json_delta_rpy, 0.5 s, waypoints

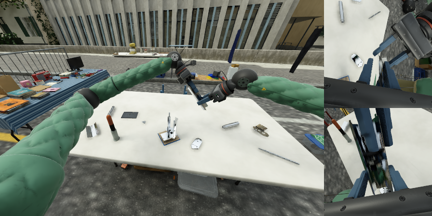R 696 -133 358, 30 64 -71, 91 -42 0, 47. L 733 -97 398, -30 -65 -70, -91 -4 42, 24. Base. Camera 152 10 662, 82 12 -56, 14 -99 0

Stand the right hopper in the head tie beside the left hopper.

{"right": {"position": {"x": -0.1, "y": 0.2, "z": 0.2}, "grip": 0.34}, "left": {"position": {"x": -4.6, "y": -9.9, "z": -10.1}}}
